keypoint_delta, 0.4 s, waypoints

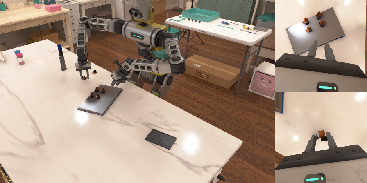R -403 888 1567, 1 100 -2, -96 0 -28, 35. L -147 792 1308, -45 84 31, 79 20 58, 26. Base. Camera 1683, 0 54 84, 100 0 0

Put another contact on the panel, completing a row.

R512473467566470450591482426 L489487540471502461468468506 B500500500
